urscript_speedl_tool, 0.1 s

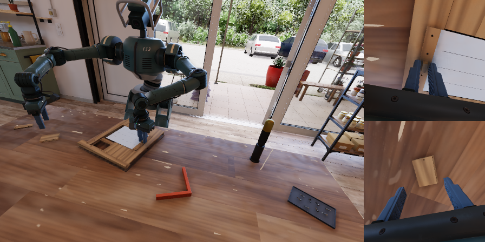R -631 467 686, 0 100 0, 40 0 -92, 70. L -151 512 657, 1 100 2, -89 0 45, 16. Base. Camera 563, 4 51 86, 100 -8 0

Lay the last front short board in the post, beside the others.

speedl(in_tool([0.000, 0.000, 0.020, 0.00, 0.00, 0.00]), a=5) # right
rq_move(92) # right
speedl(in_tool([-0.001, 0.001, -0.018, 0.00, 0.00, 0.00]), a=5) # left
rq_move(219) # left
set_base([0.000, 0.000, 0.00])
